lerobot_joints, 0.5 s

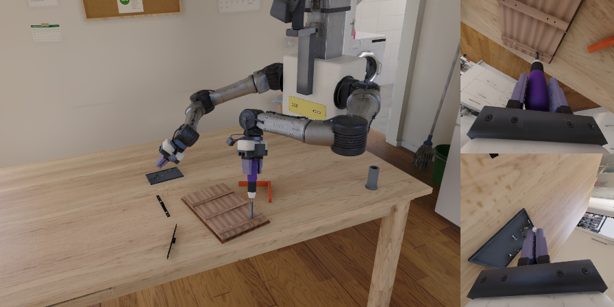R joints 68 40 -81 92 25 -81 -9, 659 -286 89, 63 -39 -68, 64 -24 73, 2. L joints 89 33 -92 111 71 -100 -12, 514 146 179, 26 25 -93, -96 1 -27, 35. Torso joints 417. Base. Camera 1201 984 763, -52 -73 -43, -80 60 -4
{"right_j1.pos": 67.6, "right_j2.pos": 40.2, "right_j3.pos": -80.8, "right_j4.pos": 92.2, "right_j5.pos": 25.0, "right_j6.pos": -81.5, "right_j7.pos": -8.7, "right_grip.pos": 2, "left_j1.pos": 89.4, "left_j2.pos": 33.3, "left_j3.pos": -91.8, "left_j4.pos": 111.2, "left_j5.pos": 70.9, "left_j6.pos": -99.6, "left_j7.pos": -11.8, "left_grip.pos": 37, "t1.pos": 416.7, "forward.pos": 0.0, "left.pos": 0.0, "turn_left.pos": 0.0}

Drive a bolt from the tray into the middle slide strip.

{"right_j1.pos": 61.5, "right_j2.pos": 41.8, "right_j3.pos": -77.8, "right_j4.pos": 101.5, "right_j5.pos": 9.1, "right_j6.pos": -72.6, "right_j7.pos": 7.4, "right_grip.pos": 5, "left_j1.pos": 91.6, "left_j2.pos": 33.4, "left_j3.pos": -89.5, "left_j4.pos": 111.8, "left_j5.pos": 74.2, "left_j6.pos": -101.7, "left_j7.pos": -12.0, "left_grip.pos": 2, "t1.pos": 416.9, "forward.pos": 0.0, "left.pos": 0.0, "turn_left.pos": 0.0}
